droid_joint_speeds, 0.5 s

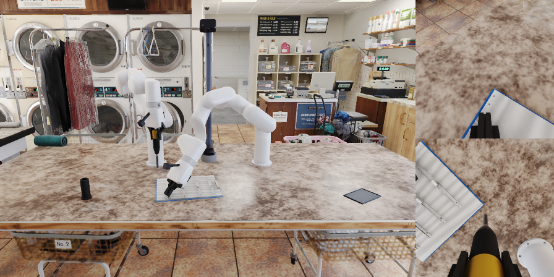R joints 40 -53 -21 152 -17 79 65, 295 -279 247, 0 2 -100, -57 -82 -1, 35. L joints -95 -54 141 94 117 15 -88, 525 -187 41, 47 -52 -71, -74 -67 0, 0. Camera 1715 -6 627, -96 0 -27, 0 100 0

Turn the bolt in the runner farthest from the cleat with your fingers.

[0.00, 0.00, 0.00, 0.00, 0.00, 0.00, 0.00, 1.00, -0.10, 0.05, -0.05, 0.08, -0.07, 0.46, -0.38, 1.00]
